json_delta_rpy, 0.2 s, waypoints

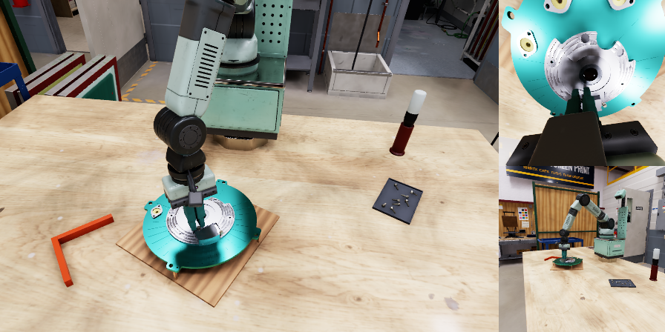R 467 -41 75, 6 7 -100, -57 82 2, 8. Camera 916 107 600, -78 -6 -62, -11 99 3

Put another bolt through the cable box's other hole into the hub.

{"arm": {"position": {"x": 1.9, "y": 1.1, "z": -1.0}, "rotation": {"roll": -0.1, "pitch": -0.2, "yaw": 0.0}, "grip": 0.00}}
